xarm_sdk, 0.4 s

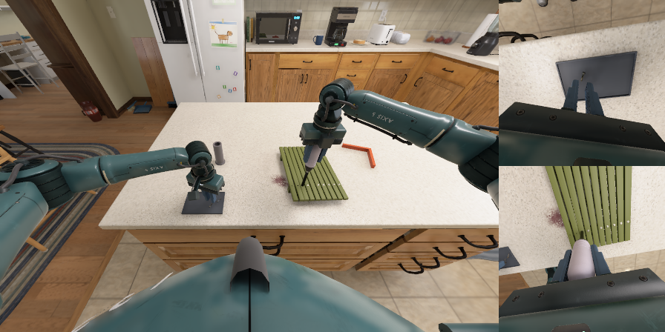R 516 -207 181, 2 0 -100, 4 -100 0, 33. L 456 142 39, 0 0 -100, 35 94 0, 14. Base. Head 0 45. Camera 110 0 548, 71 0 -71, 0 -100 0
right.set_servo_cartesian([515.7, -206.9, 181.3, -180.0, -0.9, 2.1])
right.set_gripper_position(256)
left.set_servo_cartesian([455.7, 141.7, 39.2, 180.0, -0.1, 159.4])
left.set_gripper_position(108)
base.move(0.0, 0.0, 0.0)
head.move(0.1, 44.9)

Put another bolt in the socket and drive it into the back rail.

right.set_servo_cartesian([515.7, -207.0, 175.4, -179.7, -0.9, 2.2])
right.set_gripper_position(3)
left.set_servo_cartesian([454.6, 142.6, 27.1, 180.0, -0.1, 159.4])
left.set_gripper_position(70)
base.move(0.1, 0.1, 0.0)
head.move(-0.1, 44.9)
